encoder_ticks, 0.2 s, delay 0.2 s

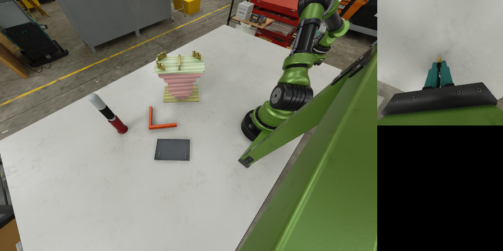R joints 55 53 -51 86 24 74 -5, 26 -489 808, 1 -1 -100, 75 -66 1, 9. Camera 28 452 1291, 36 -36 -86, -71 -71 0
2673,2648,1469,3026,2323,2887,1987,9

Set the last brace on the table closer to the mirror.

2587,2558,1514,3144,2322,2807,1885,6
